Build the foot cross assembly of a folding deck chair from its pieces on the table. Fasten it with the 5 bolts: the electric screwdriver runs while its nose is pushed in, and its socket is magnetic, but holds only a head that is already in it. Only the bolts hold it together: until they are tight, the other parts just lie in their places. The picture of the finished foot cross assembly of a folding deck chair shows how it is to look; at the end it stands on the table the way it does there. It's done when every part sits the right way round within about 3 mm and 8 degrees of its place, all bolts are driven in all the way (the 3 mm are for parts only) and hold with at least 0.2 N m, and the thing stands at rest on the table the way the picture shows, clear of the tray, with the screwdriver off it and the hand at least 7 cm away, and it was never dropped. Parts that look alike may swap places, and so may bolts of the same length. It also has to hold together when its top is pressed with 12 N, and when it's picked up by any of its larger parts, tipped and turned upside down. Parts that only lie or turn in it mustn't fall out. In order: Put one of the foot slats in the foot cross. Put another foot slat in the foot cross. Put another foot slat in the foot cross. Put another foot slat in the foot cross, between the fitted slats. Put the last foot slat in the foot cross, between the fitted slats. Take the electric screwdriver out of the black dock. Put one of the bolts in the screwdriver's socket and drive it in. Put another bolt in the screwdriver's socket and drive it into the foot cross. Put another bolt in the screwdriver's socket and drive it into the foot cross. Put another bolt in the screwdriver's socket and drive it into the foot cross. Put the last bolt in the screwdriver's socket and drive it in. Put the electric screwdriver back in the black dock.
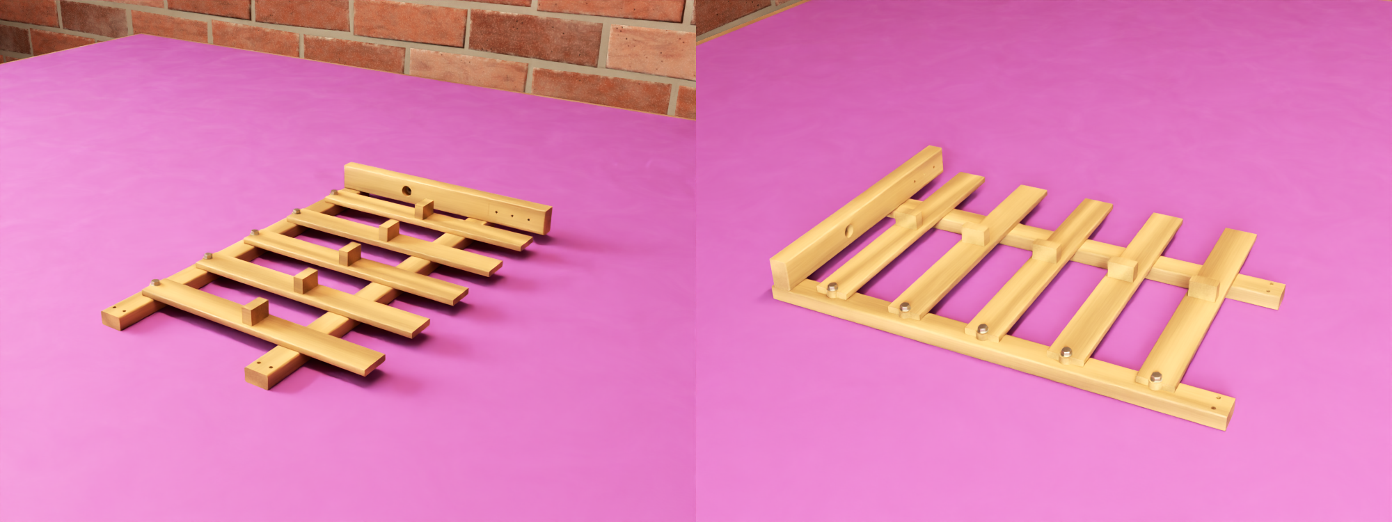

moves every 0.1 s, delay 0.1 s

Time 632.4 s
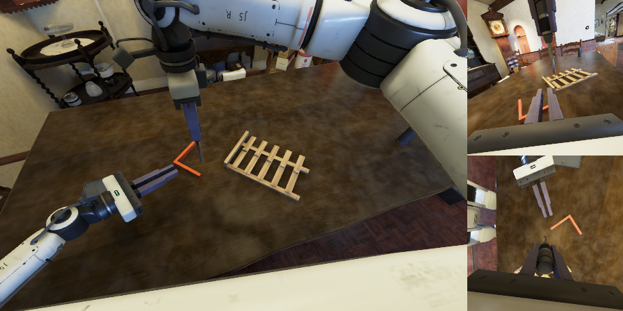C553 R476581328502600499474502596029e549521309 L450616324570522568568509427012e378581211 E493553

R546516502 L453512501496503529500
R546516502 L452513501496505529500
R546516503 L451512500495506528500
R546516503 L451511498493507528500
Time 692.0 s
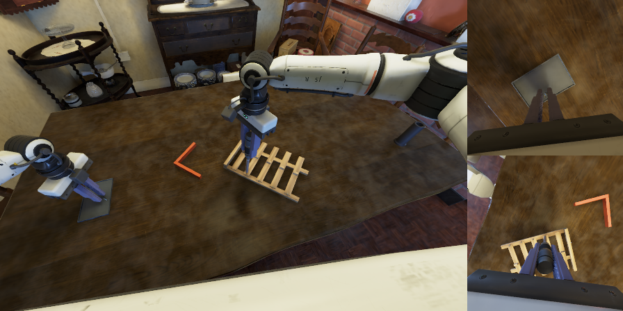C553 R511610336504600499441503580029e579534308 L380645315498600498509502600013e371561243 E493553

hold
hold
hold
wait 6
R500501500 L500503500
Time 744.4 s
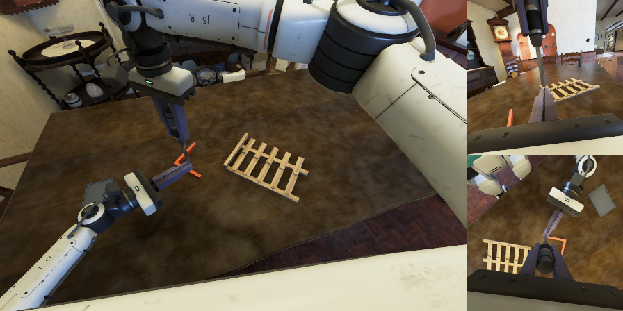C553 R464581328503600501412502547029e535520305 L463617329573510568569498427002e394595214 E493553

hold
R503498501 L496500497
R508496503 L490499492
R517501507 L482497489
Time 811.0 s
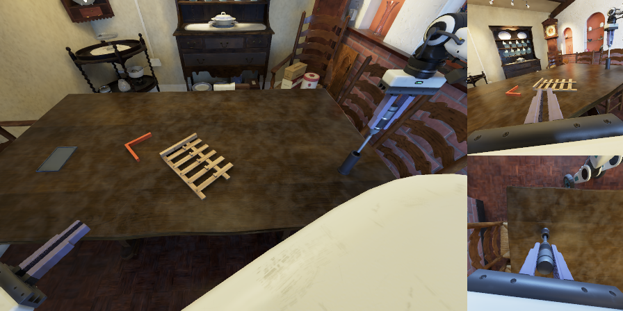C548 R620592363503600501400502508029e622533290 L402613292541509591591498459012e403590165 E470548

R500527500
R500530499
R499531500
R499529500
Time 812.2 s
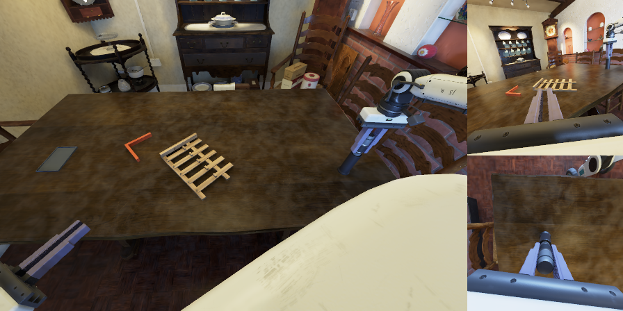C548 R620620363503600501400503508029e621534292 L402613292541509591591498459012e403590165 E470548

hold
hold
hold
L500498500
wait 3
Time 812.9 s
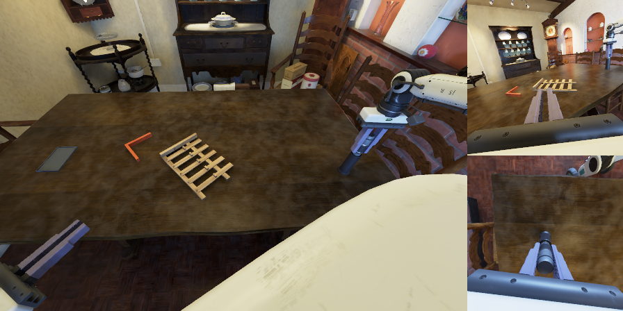C548 R620620363503600502400503508029e621534292 L402613292541509591591498459012e403590165 E470548

hold
R499500500500500500523
R499501500
hold
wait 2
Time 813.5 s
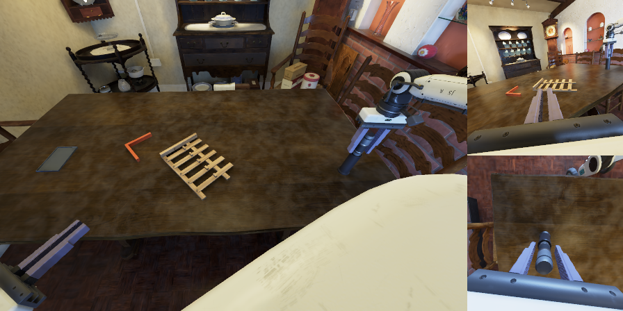C548 R620620363503600502400503508052e621534292 L402613292541509591591498459012e403590164 E470548

R501494500
R500485500
R500474499
R499464499
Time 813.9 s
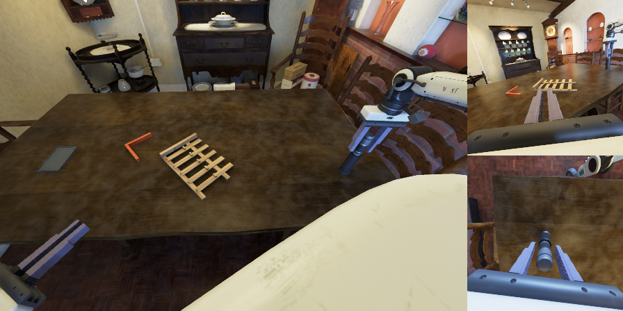C548 R620617363503600502400503508052e621534292 L402613292541509591591498459012e403590164 E470548

R498457500
R498453501
R493454498
R484458493
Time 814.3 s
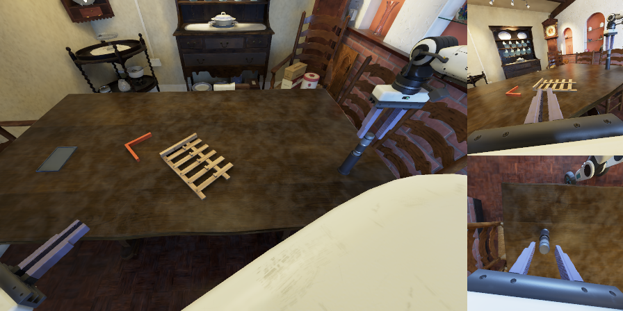C548 R619598363503600502400503508052e623532289 L402613292541509591591498459012e403590165 E470548

R477470489
R471486487
R472497488
R479499491
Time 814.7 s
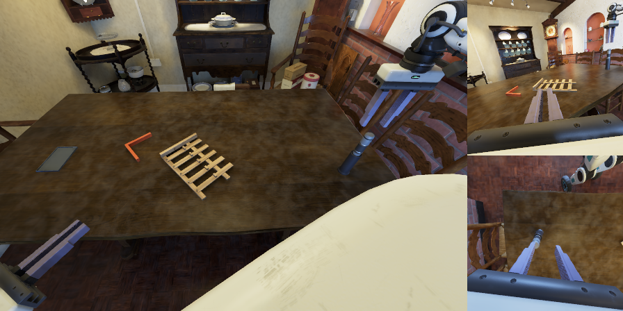C548 R610585359504600502400503509052e623532288 L402613292541509591591498459012e403590165 E470548

R488499495
R496500498
hold
hold
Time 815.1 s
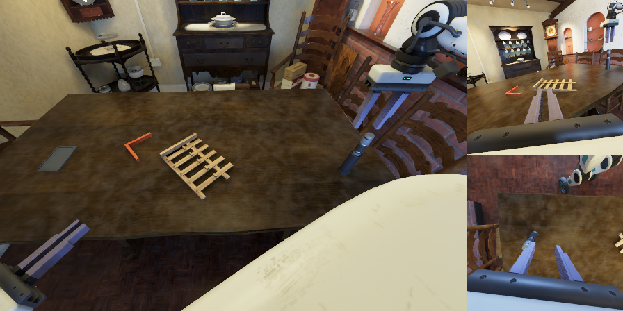C548 R604585356503600502400503509052e624531287 L402613292541509591591498459012e403590165 E470548

hold
hold
hold
hold
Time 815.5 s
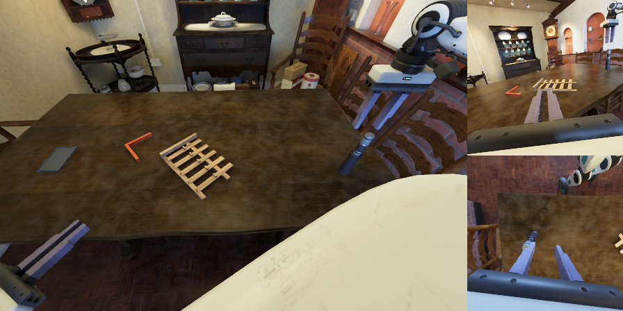C548 R604585356503600502400503509052e624531287 L402613292541509591591498459012e403590164 E470548

hold
hold
hold
hold
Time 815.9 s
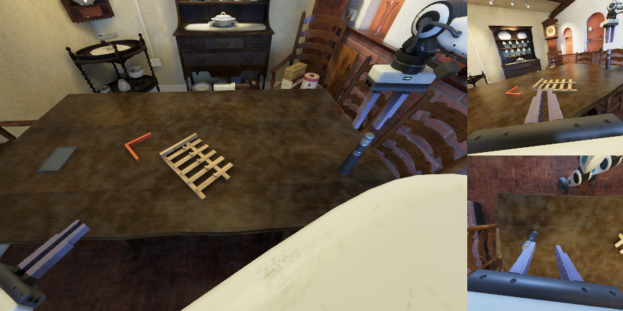C548 R604585356503600502400503509052e624531287 L402613292541509591591498459012e403590164 E470548

done
